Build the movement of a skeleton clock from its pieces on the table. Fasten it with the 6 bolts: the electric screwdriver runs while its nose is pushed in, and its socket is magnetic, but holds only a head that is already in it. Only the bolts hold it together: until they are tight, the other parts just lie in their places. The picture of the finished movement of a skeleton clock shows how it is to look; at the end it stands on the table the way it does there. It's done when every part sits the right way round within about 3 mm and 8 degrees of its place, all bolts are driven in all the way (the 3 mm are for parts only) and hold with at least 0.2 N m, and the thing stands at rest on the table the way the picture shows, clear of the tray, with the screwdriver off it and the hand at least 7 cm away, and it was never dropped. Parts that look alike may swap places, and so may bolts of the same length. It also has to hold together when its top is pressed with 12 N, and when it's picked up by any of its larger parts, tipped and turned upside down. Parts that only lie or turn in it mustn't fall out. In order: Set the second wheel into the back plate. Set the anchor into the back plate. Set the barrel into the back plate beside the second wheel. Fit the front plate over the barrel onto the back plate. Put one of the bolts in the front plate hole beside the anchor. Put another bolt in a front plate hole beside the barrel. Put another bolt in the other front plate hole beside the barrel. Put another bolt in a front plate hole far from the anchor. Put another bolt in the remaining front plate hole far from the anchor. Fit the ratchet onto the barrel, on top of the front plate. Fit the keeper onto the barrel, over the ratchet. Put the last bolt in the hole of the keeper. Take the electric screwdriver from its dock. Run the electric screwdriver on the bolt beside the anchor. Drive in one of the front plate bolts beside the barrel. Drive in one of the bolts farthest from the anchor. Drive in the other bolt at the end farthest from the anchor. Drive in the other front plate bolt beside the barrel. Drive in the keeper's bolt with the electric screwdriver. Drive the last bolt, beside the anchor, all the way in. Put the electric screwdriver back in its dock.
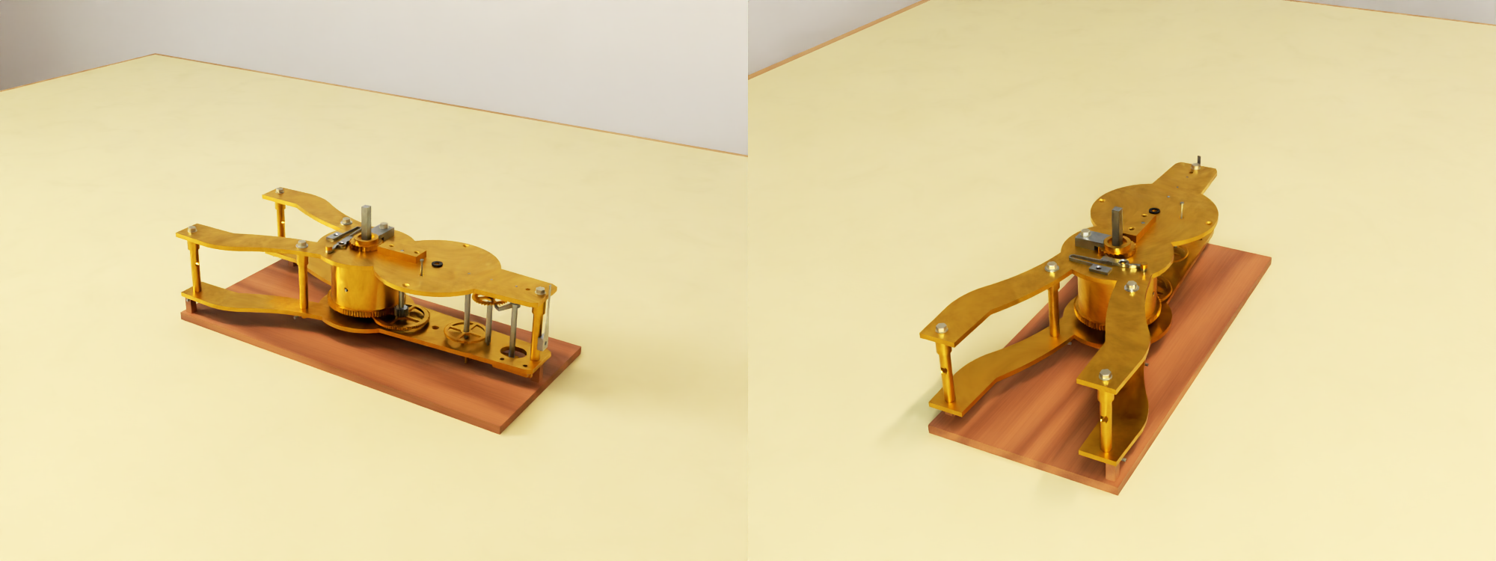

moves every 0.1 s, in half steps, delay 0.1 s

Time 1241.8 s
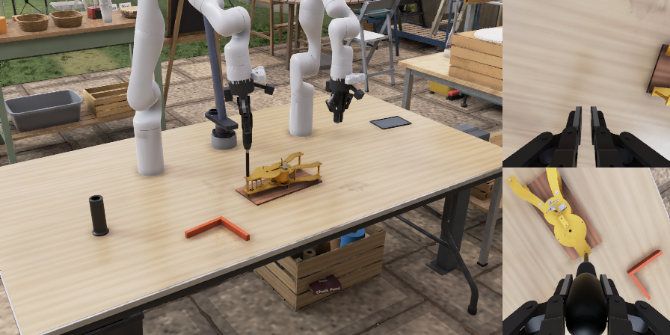C526 R498657647511599495503495400034e430543691 L575675719497600500427498432011e556541770

hold
R499510502
R499510502
R499512502
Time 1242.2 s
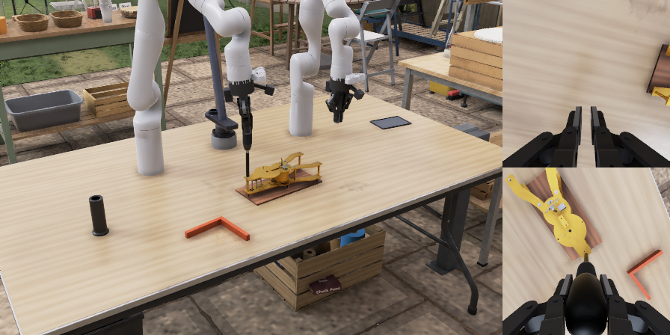C526 R498658647511599495503495400034e430543691 L575675719497600500427498432011e556541770

R499512502
R499512502
R499512502
hold
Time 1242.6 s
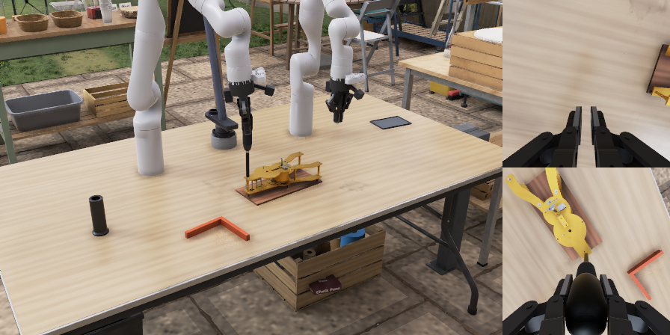C526 R498658647511599495503495400034e431543691 L575675719497600500427498432011e556541770

R499514502
hold
hold
R499512502
